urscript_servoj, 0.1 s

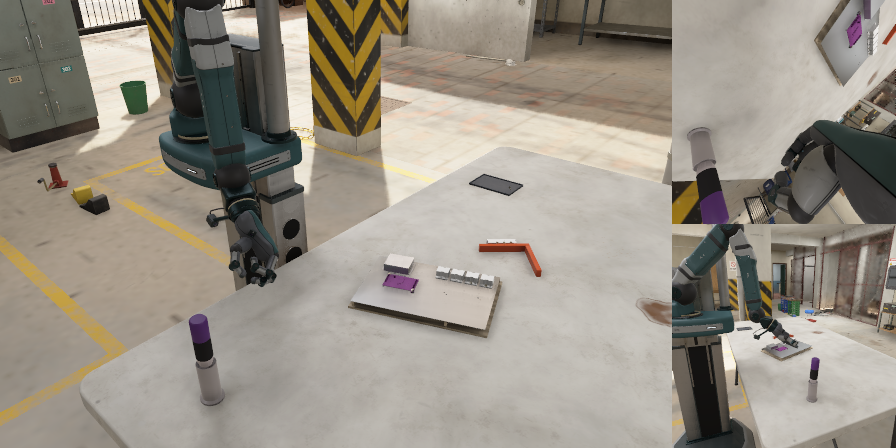R joints -70 37 135 -47 -109, 265 467 201, 79 53 -31, -60 58 -56, 3, tips 17 34 107, 18 60 108, 6 44 74. Torso joints 716. Base. Camera 746 1269 815, -59 -65 -48, -73 68 -4
servoj([-1.2301, 0.6478, 2.3572, -0.8166, -1.8958])
rq_move(246)
set_thumb([0.017, 0.034, 0.107])
set_index([0.018, 0.060, 0.108])
set_middle([0.006, 0.044, 0.074])
set_torso([0.716])
set_base([0.000, 0.000, 0.0000])

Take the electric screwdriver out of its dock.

servoj([-1.2318, 0.6472, 2.3581, -0.8173, -1.8955])
rq_move(247)
set_thumb([0.017, 0.033, 0.107])
set_index([0.017, 0.060, 0.108])
set_base([0.033, 0.000, 0.0001])
